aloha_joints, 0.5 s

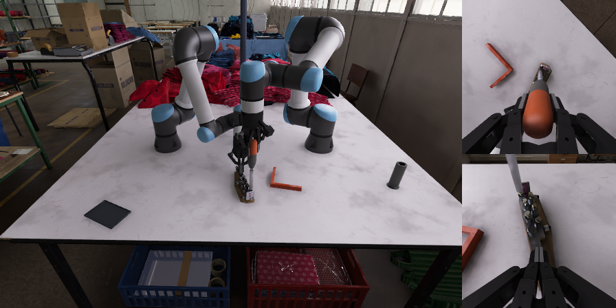R joints 55 26 134 188 125 -133, 348 -10 51, 69 0 -73, -1 -100 0, 0. L joints 30 12 93 104 91 68, 484 28 236, -1 3 -100, 62 -78 -2, 36. Camera 1267 -17 686, -85 -3 -52, -3 100 -1
[0.522, 0.211, 1.620, 1.811, 1.592, 1.192, 0.42, 0.965, 0.448, 2.341, 3.279, 2.175, -2.324, 0.00]

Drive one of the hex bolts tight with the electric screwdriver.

[0.520, 0.206, 1.606, 1.788, 1.588, 1.366, 0.30, 0.961, 0.460, 2.341, 3.285, 2.167, -2.327, 0.00]
